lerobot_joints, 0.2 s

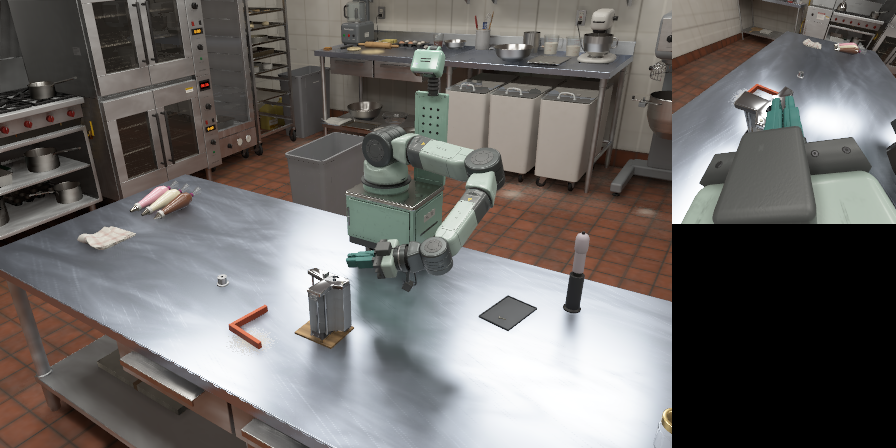R joints -84 87 -67 91 0 66 92, 434 132 217, 28 -94 -20, -90 -33 30, 6. Camera 1507 891 947, -72 -54 -43, -59 81 -4
{"j1.pos": -84.4, "j2.pos": 87.0, "j3.pos": -67.2, "j4.pos": 90.6, "j5.pos": -0.2, "j6.pos": 66.0, "j7.pos": 92.3, "grip.pos": 6}

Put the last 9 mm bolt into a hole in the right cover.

{"j1.pos": -83.0, "j2.pos": 90.3, "j3.pos": -70.2, "j4.pos": 89.2, "j5.pos": 0.8, "j6.pos": 66.5, "j7.pos": 98.3, "grip.pos": 0}
